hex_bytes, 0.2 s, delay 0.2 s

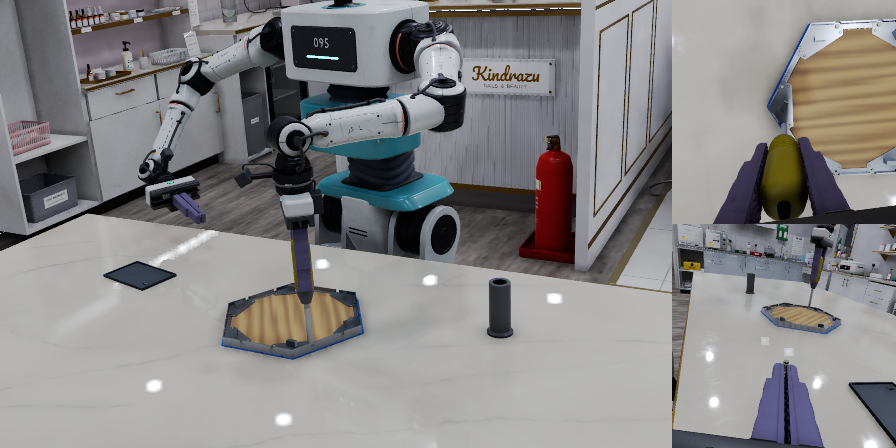R -379 640 1912, 57 23 -79, -81 0 -58, 2. L -99 581 1351, 1 100 0, -15 0 99, 34. Base. Camera 721, -2 34 94, 100 7 0

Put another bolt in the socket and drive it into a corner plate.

800800800800800800FFF7FC7FC7B6800800800D01800800800
